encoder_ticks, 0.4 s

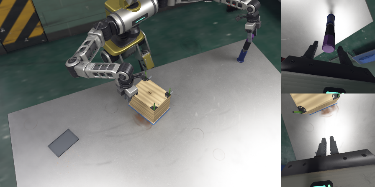R joints 100 64 -78 92 -85 110 -61, 439 -369 1051, -1 0 -100, 100 0 -1, 12. L joints 90 60 -80 56 82 -81 7, 558 527 978, 30 7 -95, -21 98 0, 62. Torso joints 376. Base. Camera 1040 -792 2148, -43 37 -82, 66 75 -1
3182,2777,1156,3090,1081,3302,1350,12,3075,2736,1140,2690,2981,1128,2131,62,376,0,0,2048

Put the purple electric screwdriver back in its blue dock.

3183,2777,1156,3090,1081,3303,1351,12,3140,2711,1162,2653,2960,1050,2113,62,376,0,0,2048
